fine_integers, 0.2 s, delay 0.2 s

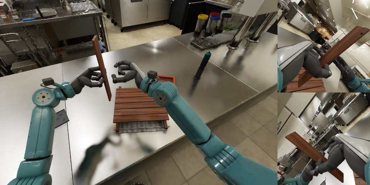R 520 104 305, 0 100 0, 100 0 0, 30, tips 16 16 107, 16 78 108, 6 43 74. L 519 131 279, 0 -100 0, -100 0 0, 20, tips 17 -22 107, 18 -70 108, 6 -45 63. Base. Head 0 48. Camera 151 0 591, 67 0 -74, 0 -100 0
51991,10419,30548,-12122,-12137,-12133,2992,1606,1582,10734,1615,7821,10790,601,4327,7401,51871,13117,27879,12077,-12097,12076,1976,1720,-2246,10674,1767,-6974,10753,619,-4469,6285,0,0,0,-9,8387

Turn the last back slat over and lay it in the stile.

51993,10372,30554,-12119,-12135,-12134,2981,1602,1575,10739,1615,7835,10793,603,4328,7413,51878,13066,27892,12079,-12101,12070,515,1737,-3134,10393,1902,-5968,10382,620,-4441,6345,2049,-5300,1999,-13,8385
